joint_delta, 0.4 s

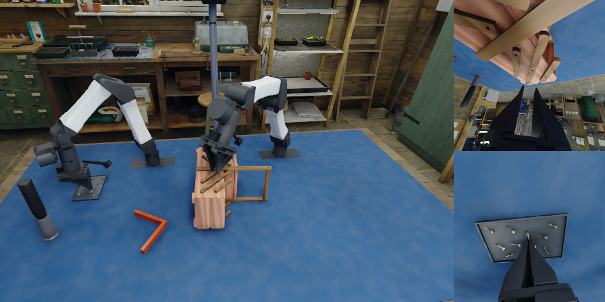R joints -59 13 115 50 91 26, 217 -531 15, 0 -4 -100, 100 8 0, 1. L joints 44 30 53 60 87 -4, 413 -52 204, 40 -45 -80, 76 65 1, 21. Camera 1113 -134 744, -82 14 -55, 15 99 2

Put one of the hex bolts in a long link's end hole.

R500490478521502502499 L500514458520500499494
